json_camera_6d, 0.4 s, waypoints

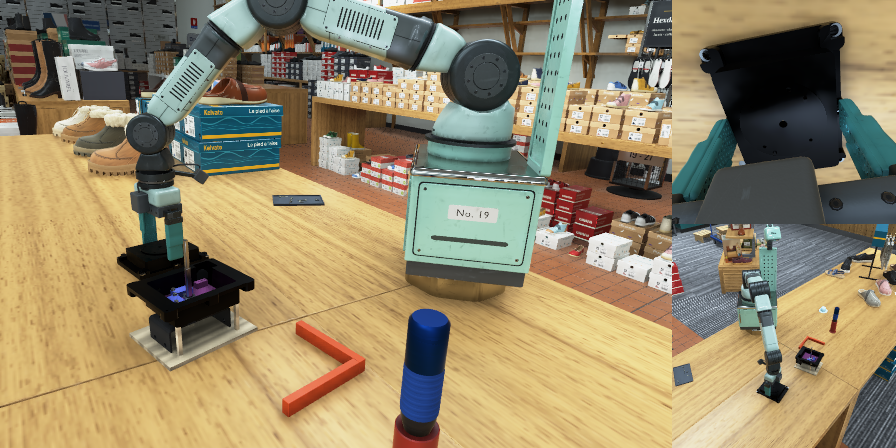R -346 42 931, -4 94 33, -72 -25 65, 94. Camera 389, 4 -95 -32
{"arm": {"position": [-0.346, 0.042, 0.931], "rotation": [-0.691, 0.212, -0.691, -0.722, -0.249, 0.646], "gripper": 0.094}}

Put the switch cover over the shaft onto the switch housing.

{"arm": {"position": [-0.346, 0.046, 0.932], "rotation": [-0.691, 0.213, -0.691, -0.722, -0.249, 0.646], "gripper": 0.094}}
